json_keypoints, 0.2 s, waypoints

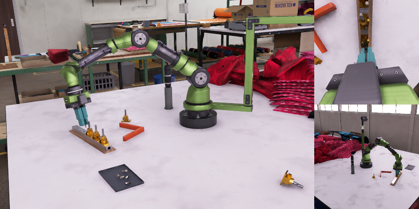R 315 -400 74, 5 22 -97, 93 -35 -3, 8. Camera 1451 399 540, -89 -36 -29, -37 93 -4
{"arm": {"points": [308.5, -426.3, 191.0, 301.5, -394.9, 74.6, 327.9, -404.9, 73.7]}}

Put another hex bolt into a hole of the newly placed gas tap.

{"arm": {"points": [308.2, -426.7, 179.3, 305.1, -397.3, 62.5, 324.1, -404.5, 62.0]}}
